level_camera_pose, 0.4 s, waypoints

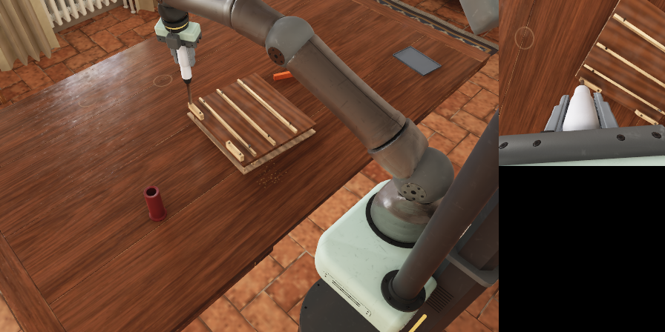R -184 735 993, 4 99 12, 95 0 -30, 34. Base. Camera 963, 0 77 63, 100 0 0
R454684498504599512595500470034 B500500500

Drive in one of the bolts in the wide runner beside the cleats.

R454683498504599512595500470024
